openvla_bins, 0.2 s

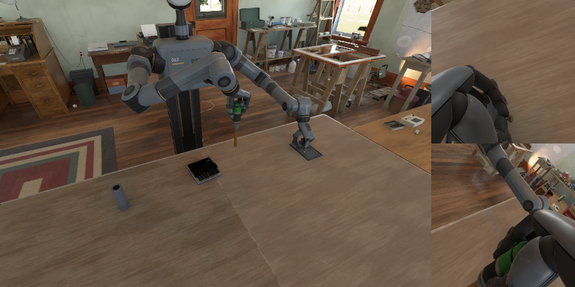R 87 -126 867, 2 78 62, 71 -45 54, 26, tips 16 18 123, 25 59 125, 6 62 124, -14 42 56. L 424 22 1097, -29 78 56, -55 -61 57, 0, tips 17 -39 107, 24 -51 109, 6 -44 69, -13 -41 60. Base. Camera 722, -2 -80 -60

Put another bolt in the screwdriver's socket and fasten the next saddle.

128 128 128 128 128 128 28 128 128 128 128 128 128 128 128 128 128 128 128 104 129 121 126 108 149 0 128 128 128 128 129 128 128 128 128 128 128 128 128 128 128
